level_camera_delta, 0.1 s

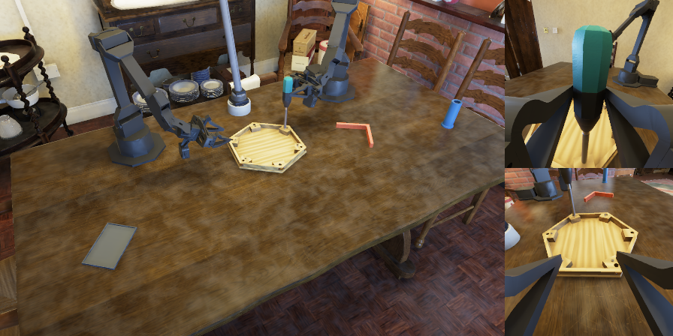R -100 746 1028, 81 48 35, 41 -1 -91, 66. L 132 671 1191, -77 6 -63, -63 0 77, 34. Camera 1619, 0 66 75, 100 0 0

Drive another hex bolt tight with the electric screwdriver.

R500500500500500500499 L500500500500500500490
